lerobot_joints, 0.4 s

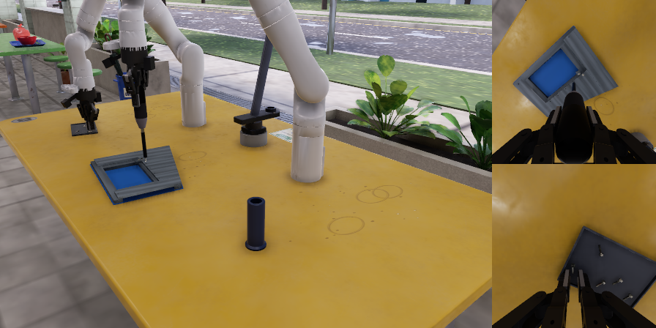R joints -9 38 18 115 -22 30 53, 436 -481 36, 0 0 -100, 19 -98 0, 11. L joints 41 30 -6 81 4 69 1, 419 -23 231, 0 0 -100, -74 -67 0, 37. Camera 914 1144 536, -56 -73 -39, -79 61 0
{"right_j1.pos": -9.2, "right_j2.pos": 37.8, "right_j3.pos": 18.0, "right_j4.pos": 114.9, "right_j5.pos": -21.9, "right_j6.pos": 30.5, "right_j7.pos": 53.4, "right_grip.pos": 13, "left_j1.pos": 40.9, "left_j2.pos": 30.1, "left_j3.pos": -5.8, "left_j4.pos": 80.7, "left_j5.pos": 3.6, "left_j6.pos": 69.4, "left_j7.pos": 0.6, "left_grip.pos": 43}

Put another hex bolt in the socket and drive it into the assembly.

{"right_j1.pos": -9.8, "right_j2.pos": 38.5, "right_j3.pos": 17.4, "right_j4.pos": 115.0, "right_j5.pos": -22.2, "right_j6.pos": 29.7, "right_j7.pos": 54.0, "right_grip.pos": 13, "left_j1.pos": 41.1, "left_j2.pos": 30.4, "left_j3.pos": -5.9, "left_j4.pos": 80.7, "left_j5.pos": 3.6, "left_j6.pos": 69.0, "left_j7.pos": 0.4, "left_grip.pos": 0}
